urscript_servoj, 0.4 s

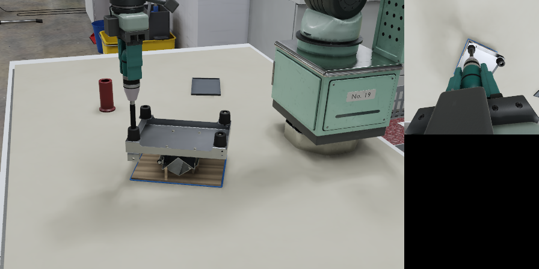R joints -7 36 3 94 -2 50 1, 513 54 255, 1 1 -100, 17 -99 0, 35. Camera 674 1009 591, -28 -85 -45, -95 31 2
servoj([-0.1231, 0.6268, 0.0532, 1.6327, -0.0371, 0.8807, 0.0171])
rq_move(160)

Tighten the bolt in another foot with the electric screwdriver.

servoj([-0.1260, 0.6325, 0.0505, 1.6364, -0.0407, 0.8748, 0.0206])
rq_move(254)
